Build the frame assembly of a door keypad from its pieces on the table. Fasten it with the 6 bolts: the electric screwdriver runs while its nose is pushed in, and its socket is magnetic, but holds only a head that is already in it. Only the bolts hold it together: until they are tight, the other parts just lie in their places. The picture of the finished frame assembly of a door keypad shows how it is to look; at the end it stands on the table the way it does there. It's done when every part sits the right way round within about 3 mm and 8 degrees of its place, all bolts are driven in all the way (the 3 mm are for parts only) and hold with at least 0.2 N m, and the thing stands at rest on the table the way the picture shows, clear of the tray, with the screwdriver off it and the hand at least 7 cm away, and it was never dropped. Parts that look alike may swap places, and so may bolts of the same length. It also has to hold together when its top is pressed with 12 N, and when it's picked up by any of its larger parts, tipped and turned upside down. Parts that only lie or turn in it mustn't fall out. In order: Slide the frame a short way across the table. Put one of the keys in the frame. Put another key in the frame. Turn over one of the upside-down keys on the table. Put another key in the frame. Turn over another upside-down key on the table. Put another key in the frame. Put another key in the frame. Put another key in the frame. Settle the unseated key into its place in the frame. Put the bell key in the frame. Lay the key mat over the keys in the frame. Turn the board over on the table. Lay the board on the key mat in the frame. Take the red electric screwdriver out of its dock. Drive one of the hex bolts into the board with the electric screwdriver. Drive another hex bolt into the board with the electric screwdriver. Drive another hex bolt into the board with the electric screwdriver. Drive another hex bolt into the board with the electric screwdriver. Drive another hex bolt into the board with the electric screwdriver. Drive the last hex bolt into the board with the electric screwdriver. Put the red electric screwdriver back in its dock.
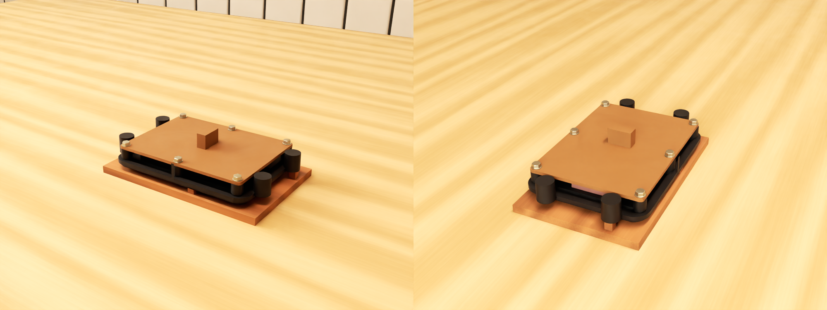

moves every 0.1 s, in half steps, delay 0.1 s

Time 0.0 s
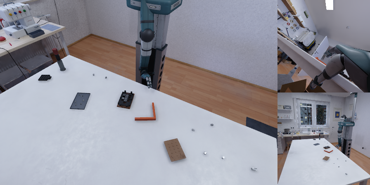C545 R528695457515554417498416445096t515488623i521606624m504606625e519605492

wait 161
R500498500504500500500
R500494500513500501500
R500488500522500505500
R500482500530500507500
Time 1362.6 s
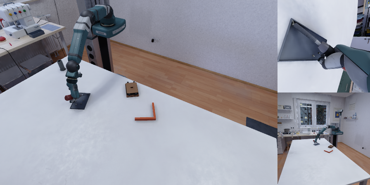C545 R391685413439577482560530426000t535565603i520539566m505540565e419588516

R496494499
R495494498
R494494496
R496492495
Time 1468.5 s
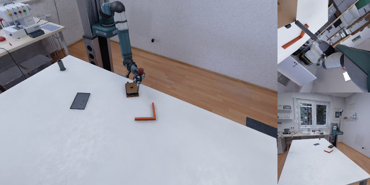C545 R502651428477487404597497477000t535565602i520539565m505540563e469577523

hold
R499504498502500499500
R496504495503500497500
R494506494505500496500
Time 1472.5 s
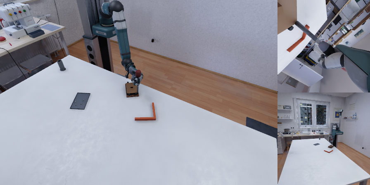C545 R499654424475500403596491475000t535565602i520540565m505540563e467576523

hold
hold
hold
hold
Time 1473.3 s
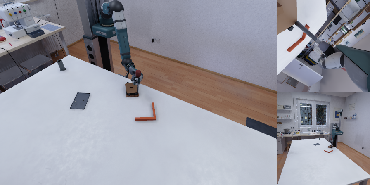C545 R499654424475500403596491475000t535565602i520540565m505540563e467576523

hold
hold
hold
hold
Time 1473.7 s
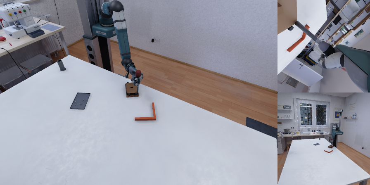C545 R499654424475500403596491475000t535565602i520540565m505540563e467576523

hold
hold
hold
hold
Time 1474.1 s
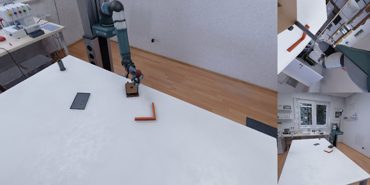C545 R499654424475500403596491475000t535565602i520540565m505540563e467576523

hold
hold
hold
hold
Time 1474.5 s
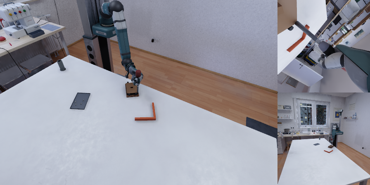C545 R499654424475500403596491475000t535565602i520540565m505540563e467576523

hold
hold
hold
hold
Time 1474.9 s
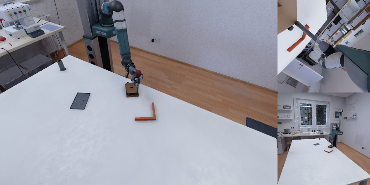C545 R499654424475500403596491475000t535565602i520540565m505540563e467576523

hold
hold
Rm501508497
hold
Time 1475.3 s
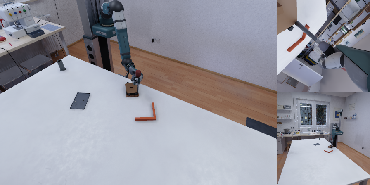C545 R499654424475500403596491475000t535565602i520540565m505540563e467576523

hold
hold
hold
Rm500508496
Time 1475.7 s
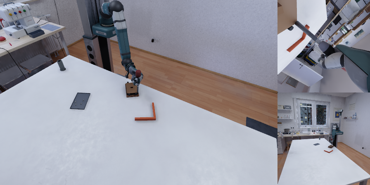C545 R499654424475500403596491475000t535565602i520540565m506540564e467576523

hold
hold
hold
hold
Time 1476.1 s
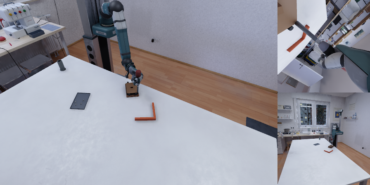C545 R499654424475500403596491475000t535565602i520540565m506540564e467576523

hold
hold
hold
hold
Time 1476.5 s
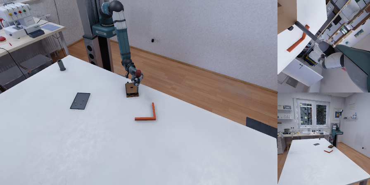C545 R499654424475500403596491475000t535565602i520540565m506540564e467576523

hold
hold
hold
hold
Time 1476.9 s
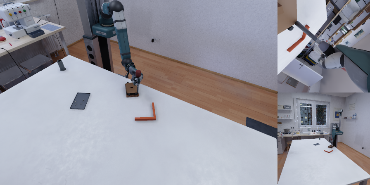C545 R499654424475500403596491475000t535565602i520540565m506540564e467576523

Rm500508496
hold
hold
hold
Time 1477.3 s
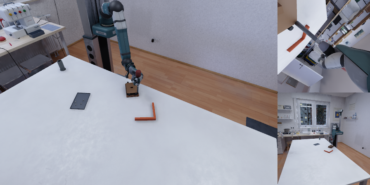C545 R499654424475500403596491475000t535565602i520540565m506540564e467576523

hold
hold
hold
hold
